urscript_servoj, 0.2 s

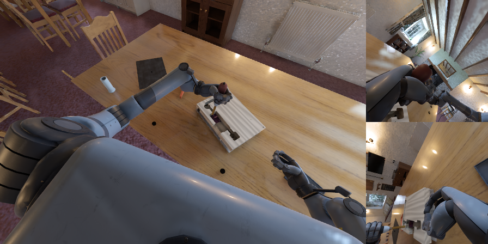R joints -49 52 11 124 130 -29 28, 361 -285 122, 36 93 1, 77 -29 -57, 0, tips 18 39 107, 24 50 109, 6 43 72, -13 41 64. L joints 26 31 -29 93 129 -69 10, 448 -37 242, -76 -64 5, -65 76 -3, 0, tips 38 -59 104, 24 -37 71, 6 -36 70, -12 -32 64. Torso joints 672. Base. Head 21 62. Camera 110 23 647, 44 17 -88, 36 -93 0
servoj([-0.8507, 0.9141, 0.1853, 2.1683, 2.2754, -0.5031, 0.4916]) # right
rq_move(255) # right
set_thumb([0.018, 0.039, 0.107]) # right
set_index([0.024, 0.050, 0.109]) # right
set_middle([0.006, 0.043, 0.072]) # right
set_ring([-0.013, 0.041, 0.064]) # right
servoj([0.4515, 0.5351, -0.4980, 1.6187, 2.2586, -1.1994, 0.1660]) # left
rq_move(255) # left
set_thumb([0.038, -0.059, 0.104]) # left
set_index([0.024, -0.037, 0.071]) # left
set_middle([0.006, -0.036, 0.070]) # left
set_ring([-0.012, -0.032, 0.064]) # left
set_torso([0.672])
set_base([0.000, 0.000, 0.0000])
set_head([0.3657, 1.0858])

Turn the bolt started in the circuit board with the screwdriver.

set_thumb([0.018, 0.040, 0.107]) # right
set_index([0.024, 0.050, 0.108]) # right
servoj([0.4523, 0.5340, -0.4999, 1.6149, 2.2542, -1.2008, 0.1602]) # left
set_thumb([0.036, -0.064, 0.102]) # left
set_index([0.024, -0.044, 0.056]) # left
set_middle([0.007, -0.046, 0.057]) # left
set_ring([-0.012, -0.043, 0.054]) # left
